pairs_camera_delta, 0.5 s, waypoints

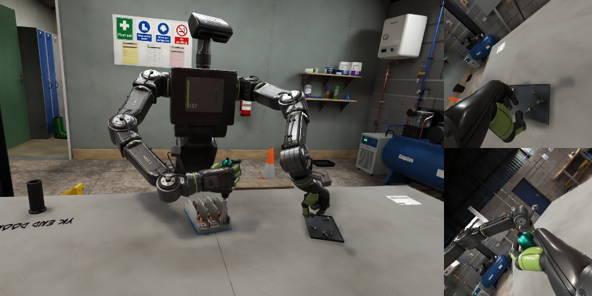R 48 55 826, 58 -24 78, 81 6 -58, 0, tips 35 64 103, 20 38 68, 6 37 68, -9 32 64, -21 31 61. L 287 216 825, -6 96 26, -88 7 -48, 5, tips 18 -32 106, 18 -62 108, 6 -43 74, -10 -40 66, -21 -39 60. Base. Camera 441, 6 -97 -25

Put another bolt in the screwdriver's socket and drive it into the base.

R: position x=-1 y=+7 z=+2 rotation rx=+0.5 ry=+0.2 rz=-0.1 thumb thumb_x=-1 thumb_y=+1 thumb_z=-1 index index_x=+1 index_y=+8 index_z=-13 middle middle_x=+0 middle_y=+8 middle_z=-13 ring ring_x=-2 ring_y=+11 ring_z=-10 little little_x=-1 little_y=+9 little_z=-12 | L: position x=+0 y=+1 z=+0 grip=+1 thumb thumb_x=+0 thumb_y=+0 thumb_z=+0 index index_x=+0 index_y=+0 index_z=-1 middle middle_x=+0 middle_y=+0 middle_z=+0 ring ring_x=+0 ring_y=+0 ring_z=+0 little little_x=+0 little_y=+0 little_z=-1 | base forward=+0 left=+0 turn_left=+0.0
